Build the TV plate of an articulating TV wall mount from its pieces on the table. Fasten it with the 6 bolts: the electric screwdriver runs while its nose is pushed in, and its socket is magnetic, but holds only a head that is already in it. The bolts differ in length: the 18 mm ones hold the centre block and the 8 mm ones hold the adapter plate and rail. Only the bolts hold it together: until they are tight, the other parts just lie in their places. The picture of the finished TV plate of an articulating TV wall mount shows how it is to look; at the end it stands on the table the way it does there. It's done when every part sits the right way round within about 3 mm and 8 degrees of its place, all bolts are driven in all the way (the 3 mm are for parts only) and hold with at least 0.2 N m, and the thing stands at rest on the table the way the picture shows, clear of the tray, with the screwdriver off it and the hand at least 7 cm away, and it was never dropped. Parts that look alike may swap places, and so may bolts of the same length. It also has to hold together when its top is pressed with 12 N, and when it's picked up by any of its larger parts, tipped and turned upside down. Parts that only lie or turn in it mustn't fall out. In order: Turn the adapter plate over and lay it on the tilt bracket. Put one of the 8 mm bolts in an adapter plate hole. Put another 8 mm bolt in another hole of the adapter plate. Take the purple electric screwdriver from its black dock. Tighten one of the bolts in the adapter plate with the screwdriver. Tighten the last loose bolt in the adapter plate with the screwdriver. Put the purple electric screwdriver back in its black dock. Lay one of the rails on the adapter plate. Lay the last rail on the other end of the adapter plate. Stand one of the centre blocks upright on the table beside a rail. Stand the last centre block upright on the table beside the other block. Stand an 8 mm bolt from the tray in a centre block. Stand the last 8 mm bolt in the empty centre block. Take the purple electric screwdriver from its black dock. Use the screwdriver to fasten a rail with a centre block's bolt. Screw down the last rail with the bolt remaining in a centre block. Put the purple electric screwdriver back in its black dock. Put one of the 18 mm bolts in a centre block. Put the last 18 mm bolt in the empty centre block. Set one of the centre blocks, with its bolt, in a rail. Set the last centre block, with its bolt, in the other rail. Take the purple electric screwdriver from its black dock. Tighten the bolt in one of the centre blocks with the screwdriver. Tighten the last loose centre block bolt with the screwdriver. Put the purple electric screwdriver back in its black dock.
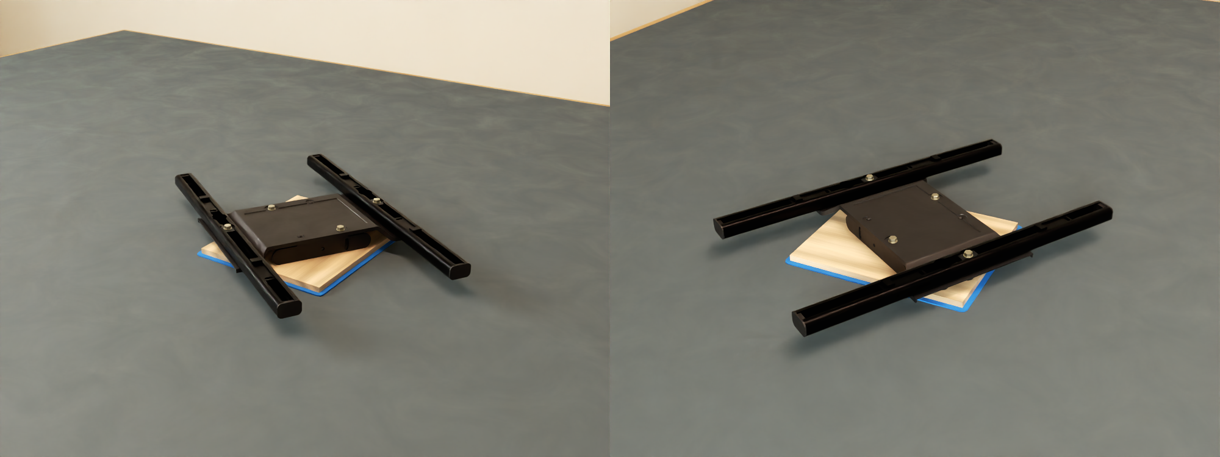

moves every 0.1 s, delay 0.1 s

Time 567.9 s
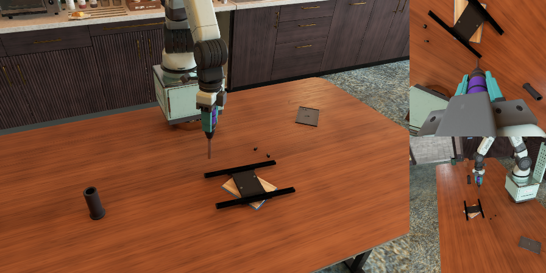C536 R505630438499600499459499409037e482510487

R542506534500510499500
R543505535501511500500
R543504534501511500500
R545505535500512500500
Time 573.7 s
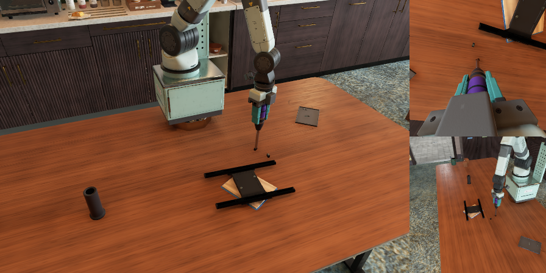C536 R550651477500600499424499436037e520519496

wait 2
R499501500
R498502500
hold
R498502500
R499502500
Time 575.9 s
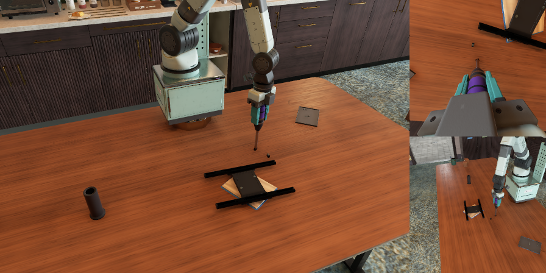C536 R549651477500600499424499436037e520519496

R493480480500502500500
R487481468500503500500
R484482459500503500500
R483483455500504500500
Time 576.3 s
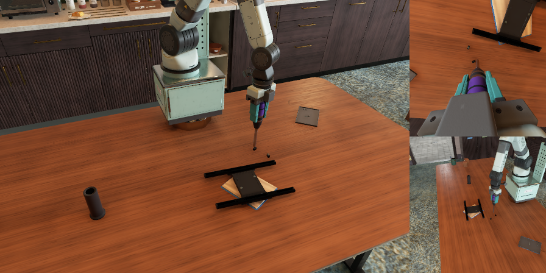C536 R546644470500600499422499437037e513515495

R483484454500504500500
R483485457500503500500
R486487463500503500500
R490494473
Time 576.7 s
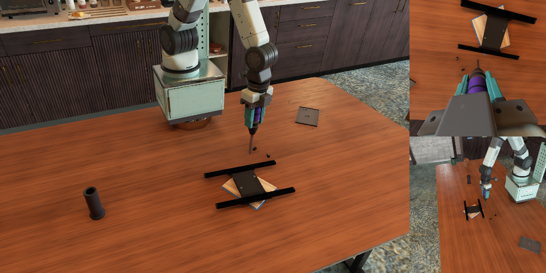C536 R539638451499600500419500441037e505515488

R495504485
R498507494
hold
R500500500
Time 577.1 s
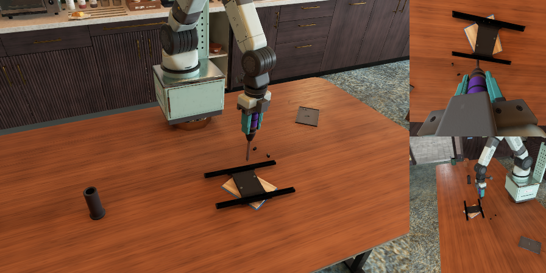C536 R536638444499600500418500443037e504517484

hold
hold
hold
hold
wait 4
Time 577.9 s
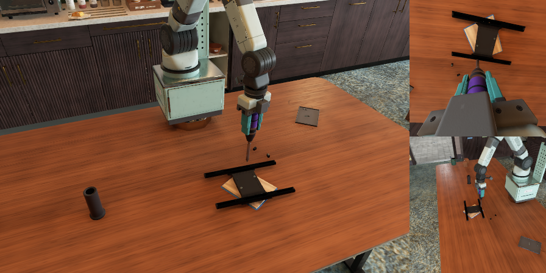C536 R536638444499600500418499443037e504517484

hold
hold
hold
hold
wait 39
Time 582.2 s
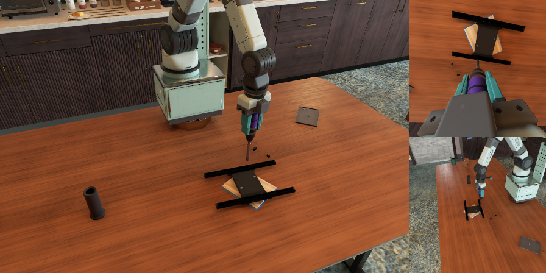C536 R536638444499600500418499443037e504517484

hold
hold
hold
hold
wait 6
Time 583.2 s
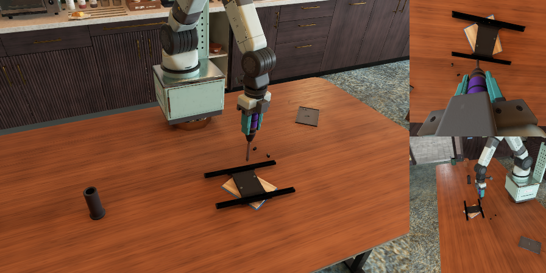C536 R536638444499600500418499443037e504517484

hold
hold
hold
hold
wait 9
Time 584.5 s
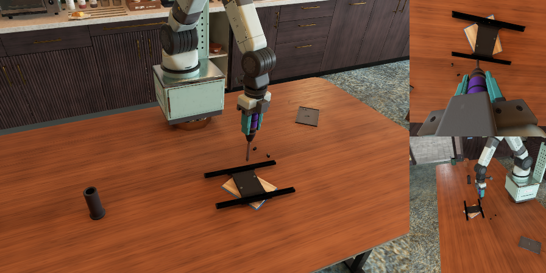C536 R536638444499600500418499443037e504517484

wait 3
R500500500
R499504500500500499500
R499508501
R499512501
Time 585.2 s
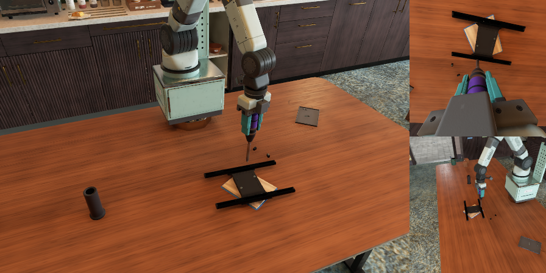C536 R536639443500600500418500442037e504517484

R500512501
R499511500
R500508500
R500504500
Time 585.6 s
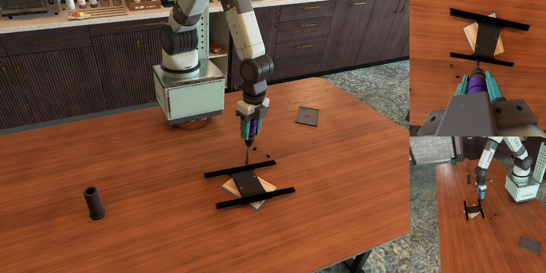C536 R536644444500600500418500442037e506520481

hold
hold
hold
hold
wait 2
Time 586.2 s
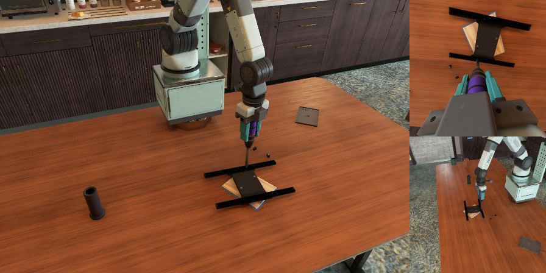C536 R536646444500600500418500443037e506520481

R500501500
R500502500
R500503500
R500503500
R500503500
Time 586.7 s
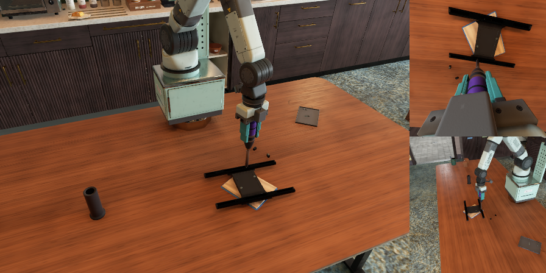C536 R536647444500600500418500443037e506521480

R500499500
hold
hold
hold
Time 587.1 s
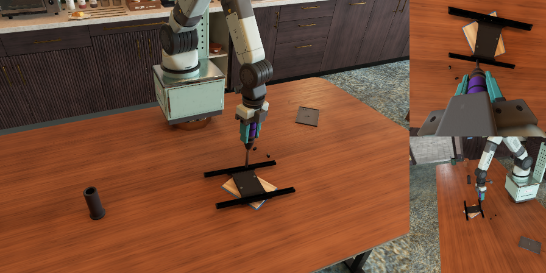C536 R536647444500600500418500443037e507521480

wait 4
R499501501
R499503501
R499504501
R500504500
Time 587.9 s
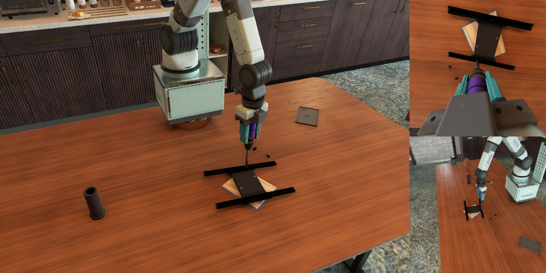C536 R536648444501600500418500442037e507522480

R500504500
hold
hold
hold
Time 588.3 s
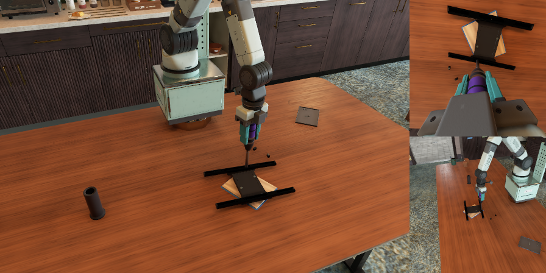C536 R536648444500600500418500443037e507522479

hold
R499503501
hold
hold
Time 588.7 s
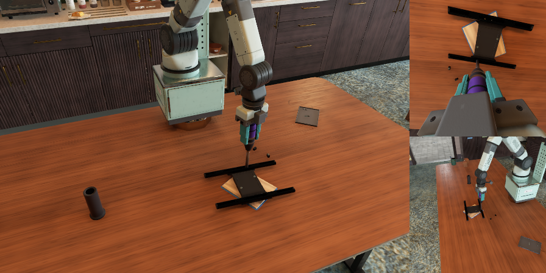C536 R536649444501600499418500442037e507522479

R499503501
hold
hold
R499503501
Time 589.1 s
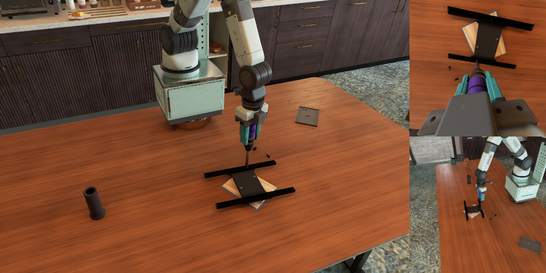C536 R536649444501600499418500442037e507522479

hold
hold
R499503501
hold
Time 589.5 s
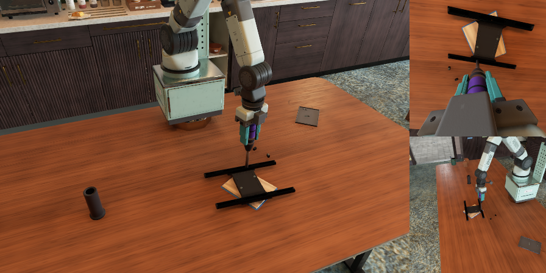C536 R536649444501600499418500442037e507522479

R499503501
hold
R499504501
hold
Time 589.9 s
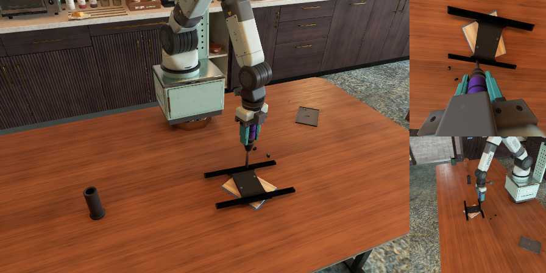C536 R536649444501600499418500442037e507522479

R499503501
hold
hold
hold
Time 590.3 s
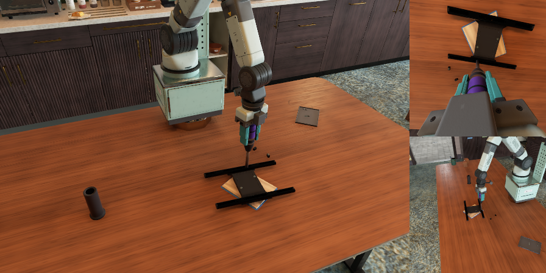C536 R536649444501600499418500442037e507522479

R499503501
hold
hold
R499503501
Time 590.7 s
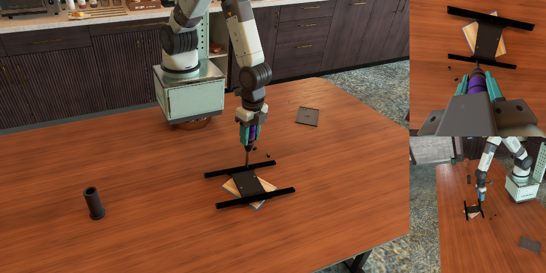C536 R536649444501600499418500442037e507522479

hold
hold
hold
hold
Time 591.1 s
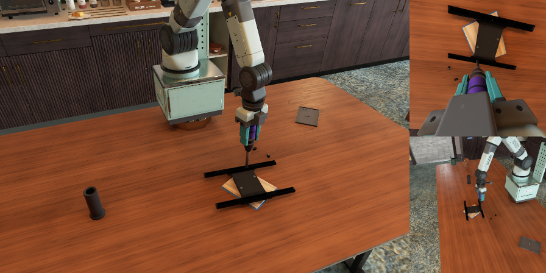C536 R536649444501600500419500442037e507523479

hold
R499503501
hold
R499504501
hold
R499503501
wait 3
R499504501
hold
hold
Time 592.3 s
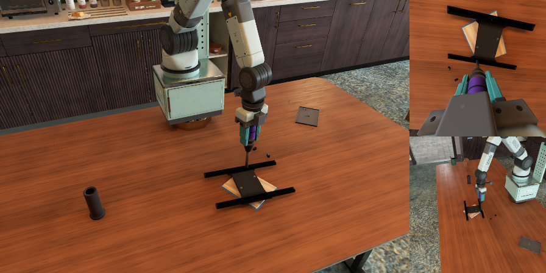C536 R536650444501600500418500442037e507523479

hold
hold
hold
hold
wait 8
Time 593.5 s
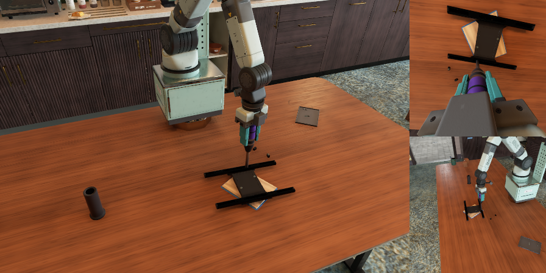C536 R536650444501600500418500442037e507523479

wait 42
R499503501
R499498501
R499491501
R504483504500498501500
